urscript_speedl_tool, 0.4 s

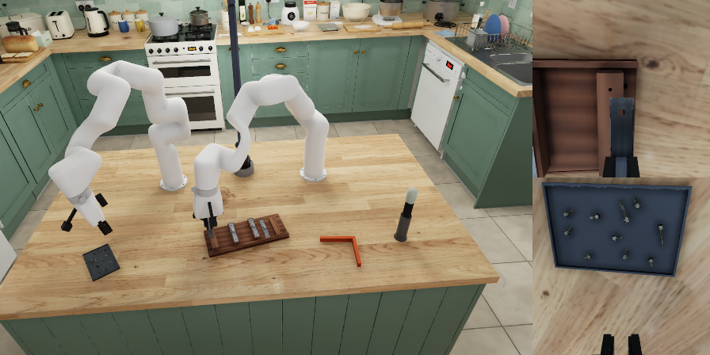R -607 901 939, 22 97 2, -60 12 79, 9. L -238 920 972, -8 100 0, -95 -8 -31, 7. Camera 1028, -2 60 80, 100 3 0

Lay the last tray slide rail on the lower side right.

speedl(in_tool([0.083, -0.048, 0.064, -0.22, 0.35, 0.14]), a=5) # right
rq_move(227) # right
speedl(in_tool([0.009, -0.014, 0.068, 0.13, 0.02, 0.02]), a=5) # left
rq_move(255) # left
